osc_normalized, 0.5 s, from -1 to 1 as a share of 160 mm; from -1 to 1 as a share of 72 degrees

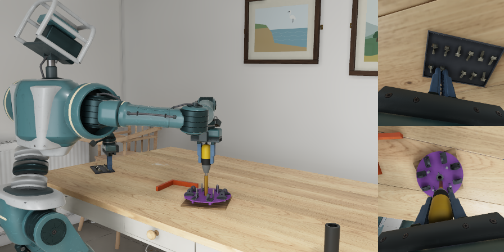R 475 -318 170, 0 0 -100, 41 -91 0, 36. L 536 366 15, 0 0 -100, 44 90 0, 4. Base. Camera -783 -1405 543, 72 68 -14, 68 -73 0

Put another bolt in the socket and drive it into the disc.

[0.000, 0.000, 0.008, 0.000, 0.000, 0.000, 1.00, 0.000, -0.002, 0.012, 0.000, 0.000, 0.000, 0.99, 0.000, 0.000, 0.000]
